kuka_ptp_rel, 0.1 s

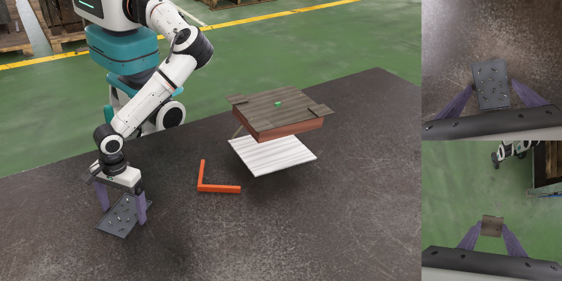R joints 105 54 -99 63 -84 96 -142, 538 -457 277, 0 0 -100, 48 88 0, 58. L joints 92 75 -128 89 -88 54 37, 386 502 14, 0 0 -100, 40 -92 0, 114. Torso joints 392. Base. Camera 694 1205 802, -54 -59 -59, -74 68 0

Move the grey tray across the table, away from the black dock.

R: GRIP(48.3)
L: PTP_REL {A1 0.02, A2 0.05, A3 -0.02, A4 0.13, A5 -0.09, A6 0.01, A7 0.12}
L: GRIP(78.2)
